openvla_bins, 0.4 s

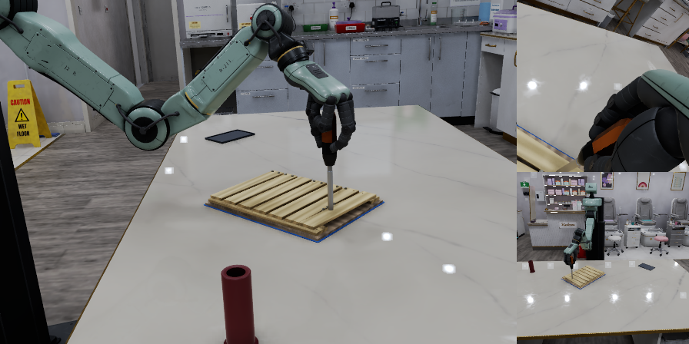R 142 -62 1035, 5 95 32, 72 18 -67, 19, tips 21 37 148, 31 74 150, 9 77 149, -13 51 67. Base. Camera 445, -5 -95 -32

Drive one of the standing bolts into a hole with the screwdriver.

120 128 129 128 128 128 10 128 128 128 128 128 128 128 128 128 128 128 128 128 128 128
